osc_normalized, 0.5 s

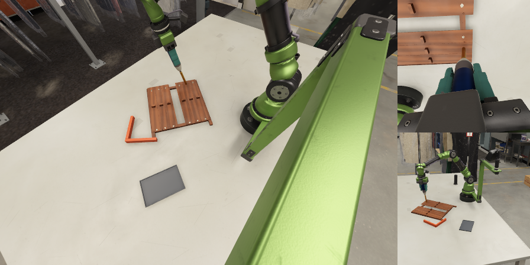R 444 52 161, -14 -18 -97, 86 -51 -3, 34. Camera 19 448 528, 28 -38 -88, -80 -59 0

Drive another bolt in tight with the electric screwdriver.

[0.108, 0.160, -0.003, -0.253, 0.179, -0.004, 0.98]
